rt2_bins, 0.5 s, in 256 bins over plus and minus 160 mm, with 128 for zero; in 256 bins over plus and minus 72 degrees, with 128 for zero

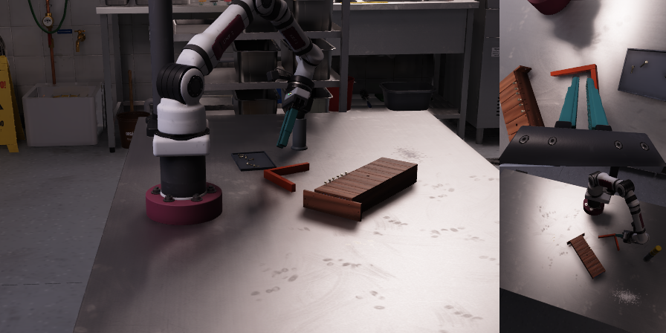R 245 241 87, -34 -49 -80, -26 87 -42, 12. Camera 49 -1636 621, 6 95 -30, 100 -6 -1

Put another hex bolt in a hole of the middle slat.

0 93 163 119 155 102 85 218
